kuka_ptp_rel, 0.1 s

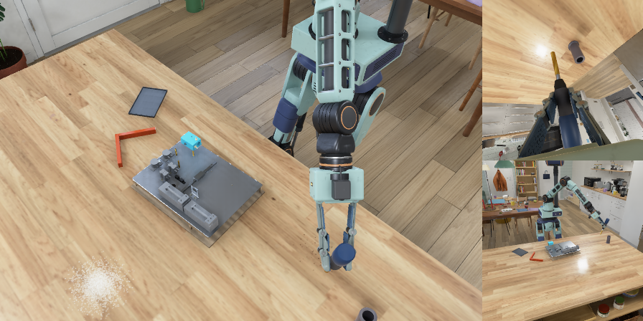R joints -25 47 15 91 39 1 -55, 599 468 1000, 46 52 -72, -74 67 1, 29. Torso joints 428. Base. Camera 1014 630 1765, -45 -48 -75, -72 69 0

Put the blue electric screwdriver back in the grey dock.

PTP_REL {A1 -4.66, A2 1.17, A3 -1.45, A4 -0.44, A5 3.17, A6 -6.68, A7 2.22}
GRIP(0.0)
